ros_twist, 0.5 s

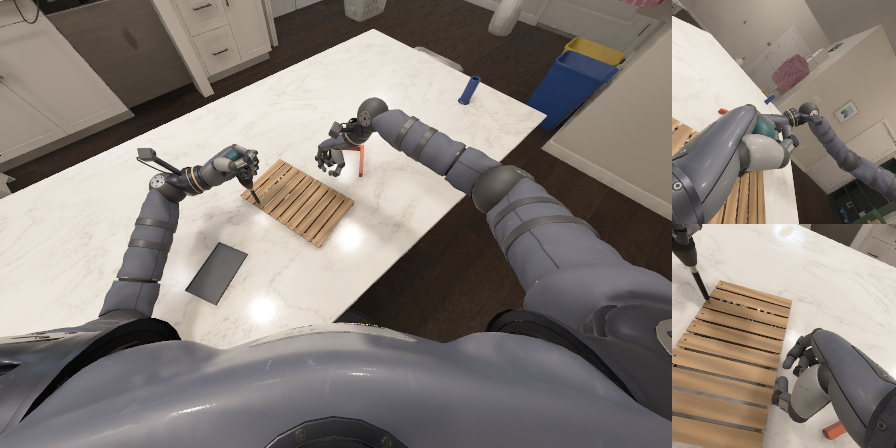R 565 13 65, -37 14 -92, 70 69 -18, 4, tips 18 33 107, 18 61 108, 7 44 74, -10 41 66, -21 39 60. L 473 163 206, -34 -94 5, -94 33 -8, 0, tips 36 -65 102, 20 -37 70, 6 -35 69, -9 -31 66, -22 -31 65. Base. Camera 115 -1 598, 46 -1 -89, -2 -100 0

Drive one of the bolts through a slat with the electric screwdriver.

right_twist: {linear: {x: 0.000, y: 0.000, z: 0.000}, angular: {x: 0.00, y: 0.00, z: 0.00}}
right_gripper: {position: 0.004}
right_thumb: {thumb_x: 0.000, thumb_y: 0.000, thumb_z: 0.000}
right_index: {index_x: 0.000, index_y: 0.000, index_z: 0.000}
right_middle: {middle_x: 0.000, middle_y: 0.000, middle_z: 0.000}
right_ring: {ring_x: 0.000, ring_y: 0.000, ring_z: 0.000}
right_little: {little_x: 0.000, little_y: 0.000, little_z: 0.000}
left_twist: {linear: {x: 0.002, y: 0.001, z: -0.016}, angular: {x: 0.00, y: 0.00, z: 0.00}}
left_gripper: {position: 0.000}
left_thumb: {thumb_x: 0.000, thumb_y: 0.000, thumb_z: 0.000}
left_index: {index_x: 0.000, index_y: 0.000, index_z: 0.000}
left_middle: {middle_x: 0.000, middle_y: 0.000, middle_z: 0.000}
left_ring: {ring_x: 0.000, ring_y: 0.000, ring_z: 0.000}
left_little: {little_x: 0.000, little_y: 0.000, little_z: 0.000}
cmd_vel: {linear: {x: 0.000, y: 0.000}, angular: {z: 0.000}}
